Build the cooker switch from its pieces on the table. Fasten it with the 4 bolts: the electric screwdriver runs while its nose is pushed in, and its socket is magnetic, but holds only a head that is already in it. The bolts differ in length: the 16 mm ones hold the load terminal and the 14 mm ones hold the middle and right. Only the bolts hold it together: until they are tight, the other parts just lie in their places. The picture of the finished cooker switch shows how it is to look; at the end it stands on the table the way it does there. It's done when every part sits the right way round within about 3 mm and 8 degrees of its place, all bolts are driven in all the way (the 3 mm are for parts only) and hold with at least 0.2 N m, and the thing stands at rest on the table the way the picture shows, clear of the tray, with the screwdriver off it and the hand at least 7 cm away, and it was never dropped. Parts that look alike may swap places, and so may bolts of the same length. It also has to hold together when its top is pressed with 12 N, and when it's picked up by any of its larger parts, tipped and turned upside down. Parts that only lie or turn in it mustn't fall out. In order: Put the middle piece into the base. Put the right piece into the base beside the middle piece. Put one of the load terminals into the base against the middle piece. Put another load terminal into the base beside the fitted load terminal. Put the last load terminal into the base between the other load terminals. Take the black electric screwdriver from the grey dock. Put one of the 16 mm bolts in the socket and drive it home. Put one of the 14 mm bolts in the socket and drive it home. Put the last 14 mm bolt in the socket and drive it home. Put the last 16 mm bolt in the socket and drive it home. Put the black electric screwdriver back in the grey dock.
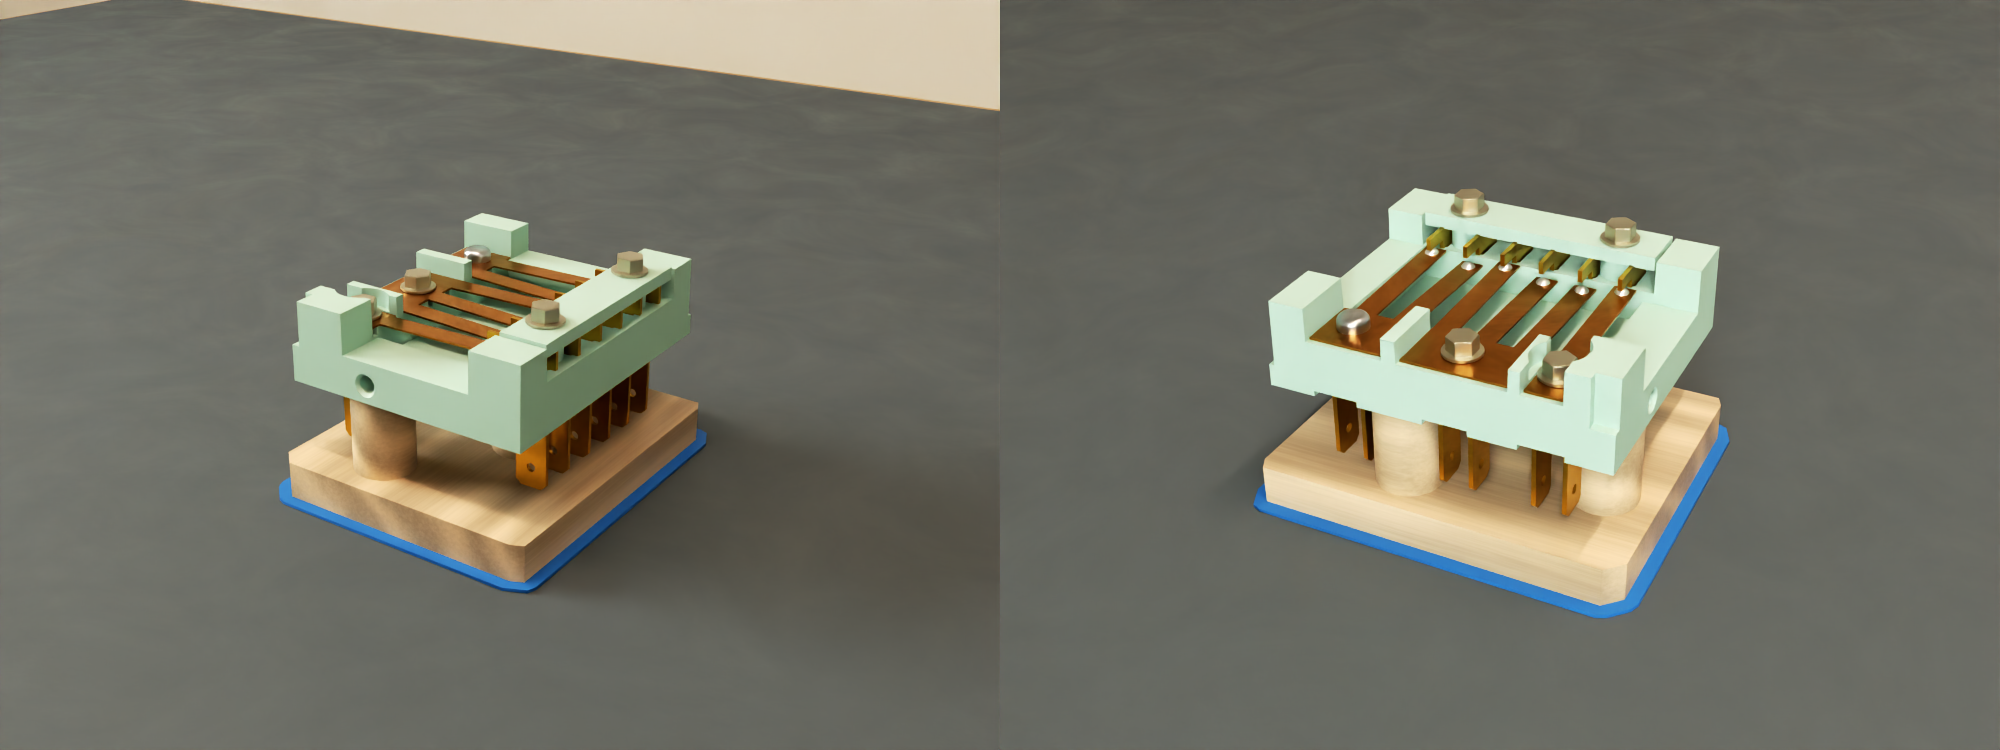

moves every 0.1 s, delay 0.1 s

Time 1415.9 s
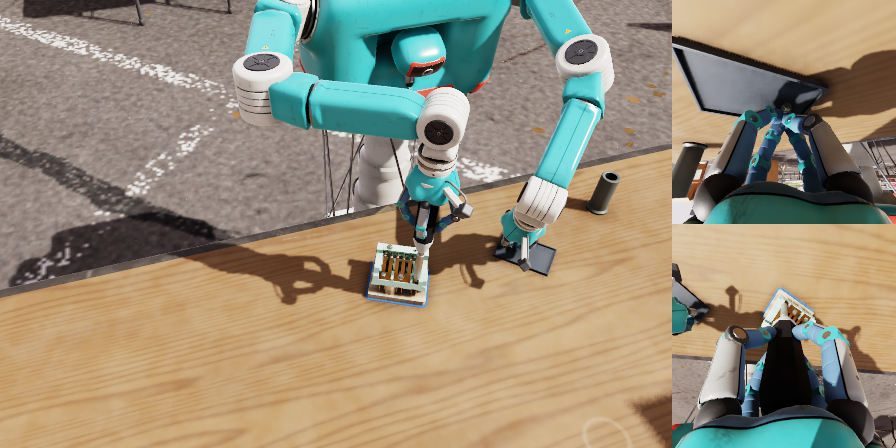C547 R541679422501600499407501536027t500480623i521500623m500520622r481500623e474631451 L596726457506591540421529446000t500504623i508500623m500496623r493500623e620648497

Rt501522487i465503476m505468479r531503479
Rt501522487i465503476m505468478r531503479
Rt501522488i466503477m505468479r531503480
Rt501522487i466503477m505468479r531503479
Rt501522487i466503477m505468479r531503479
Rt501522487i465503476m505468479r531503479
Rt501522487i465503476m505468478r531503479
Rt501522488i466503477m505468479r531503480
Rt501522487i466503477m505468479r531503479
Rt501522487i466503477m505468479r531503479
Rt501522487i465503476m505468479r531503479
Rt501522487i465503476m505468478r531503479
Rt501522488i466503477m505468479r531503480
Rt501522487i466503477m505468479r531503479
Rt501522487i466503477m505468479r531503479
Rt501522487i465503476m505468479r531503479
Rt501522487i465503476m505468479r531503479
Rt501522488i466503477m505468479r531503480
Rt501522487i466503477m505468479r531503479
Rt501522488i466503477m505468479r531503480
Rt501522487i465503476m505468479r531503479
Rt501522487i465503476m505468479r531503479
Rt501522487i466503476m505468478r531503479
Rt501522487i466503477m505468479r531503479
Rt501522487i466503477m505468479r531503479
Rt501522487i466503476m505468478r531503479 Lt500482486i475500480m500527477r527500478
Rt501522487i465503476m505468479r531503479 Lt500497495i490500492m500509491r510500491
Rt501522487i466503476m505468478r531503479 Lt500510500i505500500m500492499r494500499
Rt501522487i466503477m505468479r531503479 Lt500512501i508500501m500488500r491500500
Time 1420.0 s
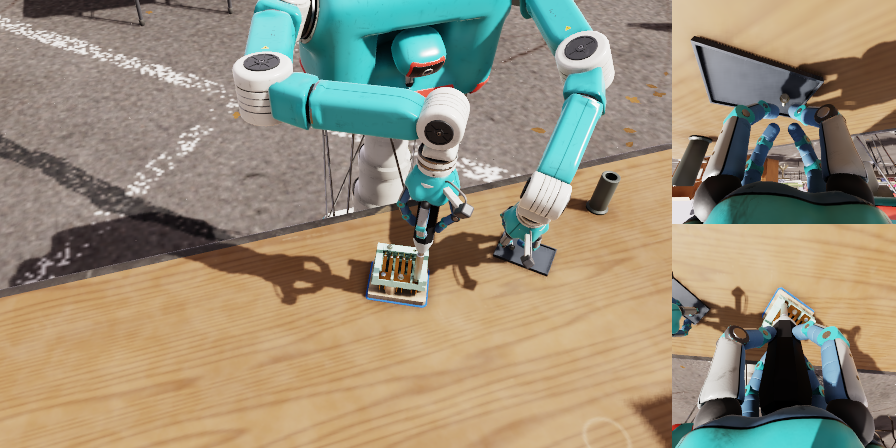C547 R541679422501600499407501536027t500480623i521500623m500520622r481500623e474631451 L596721455506591540421529446019t500516623i516500623m500484623r484500623e619645496

Rt501522487i465503476m505468479r531503479 L499488498
Rt501522487i466503476m505468478r531503479 L500495501
Rt501522487i466503477m505468479r531503479
Rt501522487i466503477m505468479r531503479
Rt501522487i466503476m505468478r531503479
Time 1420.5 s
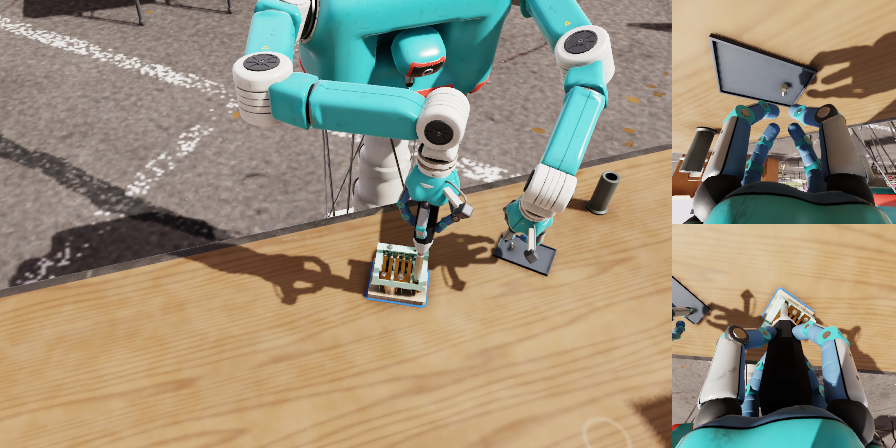C547 R541679422501600499407501536027t500480623i521500623m500520622r481500623e474631451 L596716454506591540421529446019t500516623i516500623m500484623r484500623e618643496

Rt501522487i465503476m505468479r531503479
Rt501522487i466503476m505468479r531503479
Rt501522487i466503477m505468479r531503479
Rt501522487i466503477m505468479r531503479
Rt501522487i466503476m505468478r531503479
Rt501522487i465503476m505468478r531503479
Rt501522487i465503476m505468479r531503479
Rt501522487i466503477m505468479r531503479
Rt501522487i466503477m505468479r531503479
Rt501522488i466503477m505468479r531503480
Rt501522487i465503476m505468478r531503479
Rt501522487i465503476m505468479r531503479
Rt501522487i466503476m505468478r531503479
Rt501522487i466503477m505468479r531503479
Rt501522487i466503477m505468479r531503479
Rt501522487i466503476m505468479r531503479
Rt501522487i465503476m505468478r531503479
Rt501522487i465503476m505468478r531503479
Rt501522487i466503477m505468479r531503479
Rt501522487i466503477m505468479r531503479
Rt501522488i466503477m505468479r531503480
Rt501522487i465503476m505468478r531503479
Rt501522487i465503476m505468479r531503479
Rt501522487i466503476m505468478r531503479
Rt501522487i466503477m505468479r531503479
Rt501522487i466503477m505468479r531503479
Rt501522487i465503476m505468479r531503479
Rt501522487i465503476m505468479r531503479
Rt501522487i466503476m505468478r531503479
Rt501522487i466503477m505468479r531503479
Rt501522487i466503477m505468479r531503479
Rt501522487i465503476m505468479r531503479
Rt501522487i465503476m505468478r531503479
Rt501522487i466503476m505468478r531503479
Rt501522487i466503477m505468479r531503479
Rt501522488i466503477m505468479r531503479
Rt501522487i465503476m505468479r531503479
Rt501522487i465503476m505468479r531503479
Rt501522487i466503476m505468478r531503479
Rt501522487i466503477m505468479r531503479
Rt501522488i466503477m505468479r531503479 L500501502
Rt501522487i465503476m505468479r531503479 L500506503500501500500
Rt501522487i465503476m505468479r531503479 L500512505500502500500
Rt501522487i466503476m505468478r531503479 L500518508500503500500
Rt501522488i466503477m505468479r531503479 L501520509499503500500
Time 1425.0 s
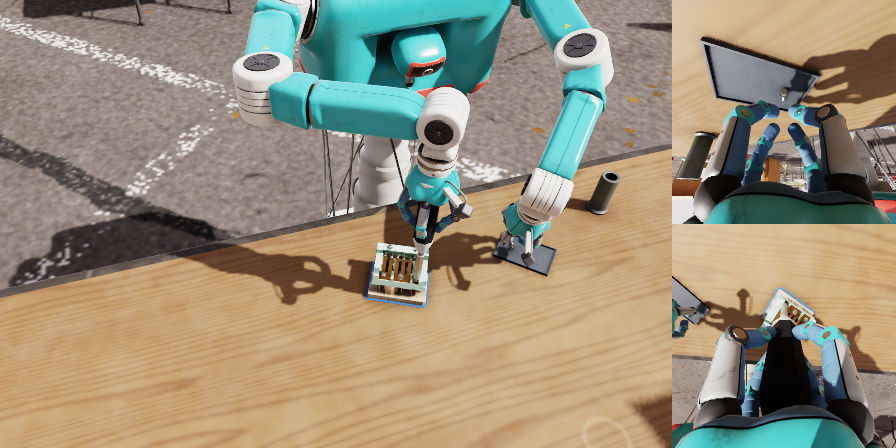C547 R541679422501600499407501536027t500480623i521500623m500520622r481500623e474631451 L596720455507591540420529448019t500516623i516500623m500484623r484500623e618645496

Rt501522488i466503477m505468479r531503479 L502515508
Rt501522487i465503476m505468479r531503479 L501509505
Rt501522487i465503476m505468479r531503479 L500504503500500500500
Rt501522487i466503476m505468478r531503479 L500500502
Rt501522487i466503477m505468479r531503479
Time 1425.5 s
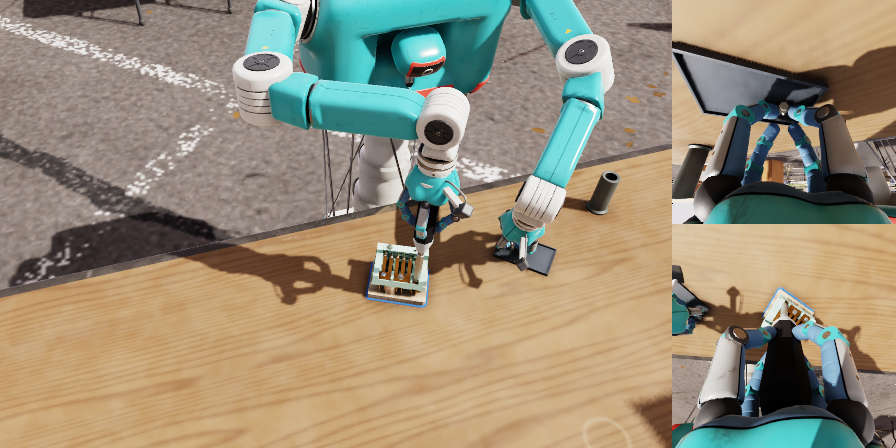C547 R541679422501600499407501536027t500480623i521500623m500520622r481500623e474631451 L596726457508591540419529449018t500516623i516500623m500484623r484500623e620648497

Rt501522488i466503477m505468479r531503479 L500499501t500496500i496500500m500505500r505500500
Rt501522487i465503476m505468479r531503479 L500500499
Rt501522487i465503476m505468479r531503479 L499501499t500496500i496500500m500505500r505500500
Rt501522488i466503477m505468479r531503479 L499501499t500496501i496500501m500505500r506500500
Rt501522487i466503477m505468479r531503479 L499502499t500497501i496500501m500505500r506500500
Rt501522488i466503477m505468479r531503479 Lt500497501i500500501m500505500r506500500
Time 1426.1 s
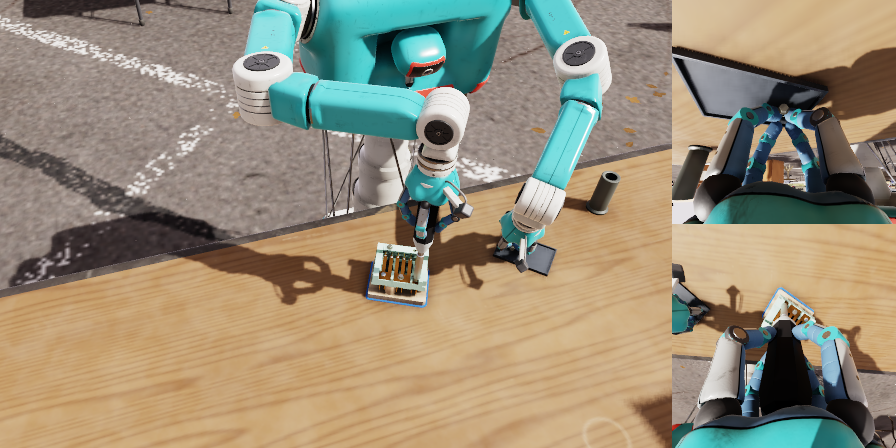C547 R541679422501600499407501536027t500480623i521500623m500520622r481500623e474631451 L596727457508591540419529450008t500510622i511500623m500489623r489500623e619649497

Rt501522487i465503476m505468479r531503479 L500502500t500496500i502500500m500506499r506500499
Rt501522487i465503476m505468479r531503479 Lt500495500m500506499
Rt501522488i466503477m505468479r531503479 Lt500497498i494500498m500506497r508500496
Rt501522487i466503477m505468479r531503479 Lt500489493i482500491m500517489r520500488
Rt501522488i466503477m505468479r531503479 L501501502t500494496i488500495m500510494r513500493
